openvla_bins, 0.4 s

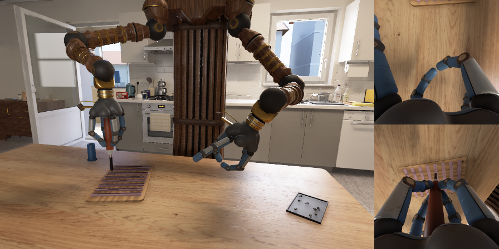R -312 71 859, 2 98 20, 78 -14 61, 22, tips 0 -25 178, 20 -2 178, 2 17 178, -20 4 177. L 119 142 761, -54 77 34, -49 -61 62, 4, tips 0 12 163, 146 0 157, 0 -12 163, -146 0 157. Base. Camera 408, 1 -98 -20

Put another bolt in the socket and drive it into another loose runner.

126 135 130 128 127 129 9 128 128 128 128 128 128 128 128 128 128 128 128 159 139 123 150 88 95 6 128 128 128 128 128 128 128 128 128 128 128 128 128 128 128
